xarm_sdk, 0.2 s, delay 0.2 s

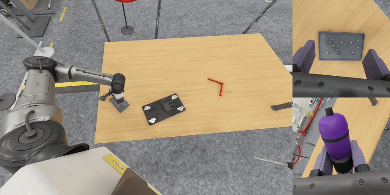R 448 -531 1101, 96 3 -27, -14 -80 -59, 36. L 285 342 875, -40 15 -91, 34 94 0, 94. Base. Head 34 68. Camera 207 31 1508, 30 20 -93, 56 -83 0
right.set_servo_cartesian([447.7, -530.8, 1101.4, -114.5, -49.7, -69.0])
right.set_gripper_position(324)
left.set_servo_cartesian([285.0, 342.4, 875.5, 179.9, -25.1, 159.9])
left.set_gripper_position(850)
base.move(0.0, 0.0, 0.0)
head.move(33.9, 68.5)

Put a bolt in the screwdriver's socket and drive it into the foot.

right.set_servo_cartesian([473.5, -512.2, 1147.9, -106.5, -51.1, -73.5])
right.set_gripper_position(3)
left.set_servo_cartesian([285.0, 342.0, 875.5, 179.9, -25.1, 160.0])
base.move(-0.1, 0.0, 0.0)
